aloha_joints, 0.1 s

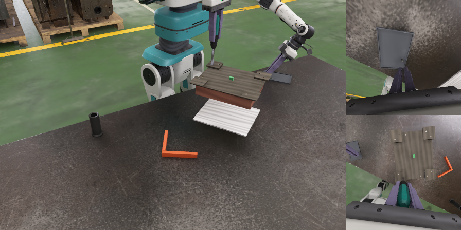R joints 123 41 -104 123 -66 84 77, 346 -144 322, 3 0 -100, 2 -100 0, 27. L joints 57 39 -71 66 -86 92 59, 434 242 44, -40 -31 -86, 60 -80 1, 8. Torso joints 409. Base. Camera 1045 -1125 802, -56 58 -59, 72 69 0
[0.992, 0.688, -1.234, 1.147, -1.496, 1.606, 1.030, 0.06, 2.148, 0.724, -1.813, 2.155, -1.155, 1.465, 1.336, 0.21, 0.409, 0.000, 0.000, 0.000]

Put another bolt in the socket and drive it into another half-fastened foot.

[0.991, 0.689, -1.234, 1.148, -1.496, 1.606, 1.030, 0.07, 2.205, 0.700, -1.872, 2.152, -1.132, 1.439, 1.770, 0.00, 0.409, 0.000, 0.000, 0.000]
